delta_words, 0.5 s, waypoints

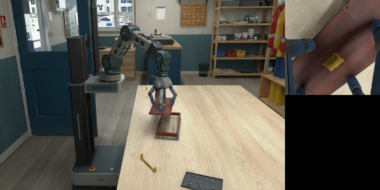R 114 472 1370, 0 100 0, 98 0 -18, 91, tips 0 -54 157, 97 0 156, 0 56 158, -97 0 156. Base. Camera 1374, 0 30 95, 100 1 0

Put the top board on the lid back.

R left 1 down 63 near 1 tipaway 0 close 15t500534490i500500500m500449481r500500500 B500500500
